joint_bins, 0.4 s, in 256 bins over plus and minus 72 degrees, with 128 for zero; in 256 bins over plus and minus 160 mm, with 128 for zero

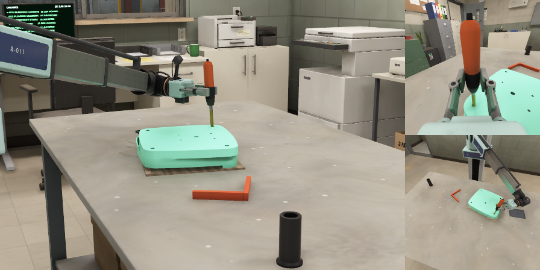R joints -42 76 233 233 -87 -103 -75, 821 400 177, 48 -88 0, -88 -48 0, 29. Torso joints 675. Base. Camera 43 -1250 473, 40 88 -23, 91 -42 -1

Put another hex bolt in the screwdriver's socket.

128 128 128 128 128 128 128 0 128 128 128 128
